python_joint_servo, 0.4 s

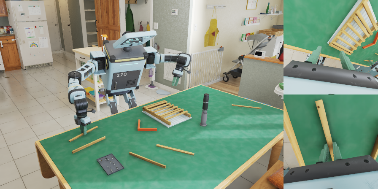R joints 111 49 -98 52 -86 75 65, 606 -500 14, 0 0 -100, 88 47 0, 15. L joints 110 74 -71 118 -76 83 79, 441 303 184, 6 -33 -94, 55 -77 31, 60. Torso joints 367. Base. Camera 1941 -666 804, -85 38 -37, 41 91 0
right.servo_j([1.943, 0.852, -1.706, 0.901, -1.494, 1.317, 1.126])
right.gripper.move(0.015)
left.servo_j([1.922, 1.287, -1.239, 2.066, -1.331, 1.457, 1.375])
left.gripper.move(0.060)
torso.move(0.367)
base.move(0.000, 0.000, 0.000)

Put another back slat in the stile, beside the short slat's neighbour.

right.servo_j([1.998, 0.885, -1.697, 0.963, -1.502, 1.373, 1.143])
right.gripper.move(0.000)
left.servo_j([1.867, 1.299, -1.218, 2.047, -1.227, 1.339, 1.302])
left.gripper.move(0.050)
